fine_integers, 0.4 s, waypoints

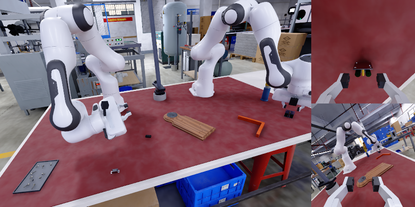R 451 -292 185, -2 96 28, 88 14 -45, 33. L 542 626 58, -7 14 -99, 86 50 1, 50. Camera 1099 -320 519, -87 22 -44, 28 96 -6
45089,-29170,18532,-11487,-7036,-9076,3289,54170,62562,5795,-15004,-26079,-1328,4985

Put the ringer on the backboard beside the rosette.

45100,-29142,18535,-11489,-7034,-9074,3289,53941,63031,2617,-14929,-26062,-1193,4985
